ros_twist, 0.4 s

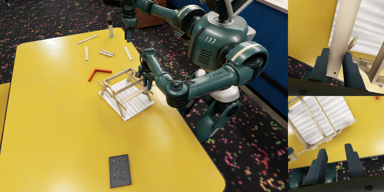R 386 -304 349, 13 6 -99, 0 -100 -6, 31. L 351 -82 163, 1 -1 -100, 31 -95 1, 24. Base. Camera 664 663 885, -26 -66 -70, -93 36 0

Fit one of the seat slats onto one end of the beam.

right_twist: {linear: {x: 0.000, y: -0.001, z: 0.000}, angular: {x: 0.00, y: 0.00, z: 0.00}}
right_gripper: {position: 0.031}
left_twist: {linear: {x: -0.004, y: -0.001, z: -0.031}, angular: {x: 0.00, y: 0.00, z: 0.00}}
left_gripper: {position: 0.001}
cmd_vel: {linear: {x: 0.000, y: 0.000}, angular: {z: 0.000}}
